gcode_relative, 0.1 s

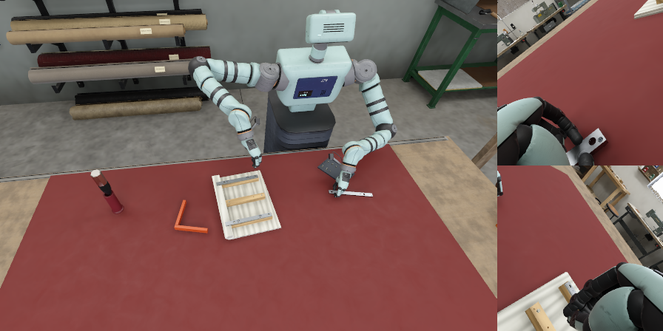R 472 -339 172, 1 0 -100, 94 35 1, 0, tips 13 42 101, 20 45 105, 5 44 103. L 540 17 -2, -2 -22 -98, -97 23 -4, 5, tips 15 -27 90, 15 -52 91, 5 -38 53. Base. Camera 1188 -474 981, -66 10 -75, 14 99 1

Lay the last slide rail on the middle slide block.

T2 G91 G1 X0.7 Y0.8 Z5.6 A-1.4 B0.0 C0.0 S0.0
